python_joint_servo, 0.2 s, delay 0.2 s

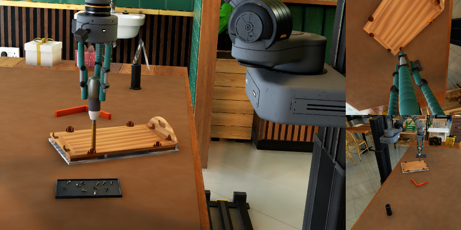R joints -49 82 43 84 -16 60 15, 529 -116 185, 2 -1 -100, -90 -44 -1, 37. Torso joints 789. Base. Camera 337 1227 528, -1 -96 -28, -100 -1 6
arm.servo_j([-0.859, 1.429, 0.746, 1.474, -0.283, 1.048, 0.262])
arm.gripper.move(0.037)
torso.move(0.789)
base.move(0.000, 0.000, 0.000)

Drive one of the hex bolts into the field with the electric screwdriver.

arm.servo_j([-0.858, 1.428, 0.755, 1.473, -0.279, 1.039, 0.263])
arm.gripper.move(0.020)
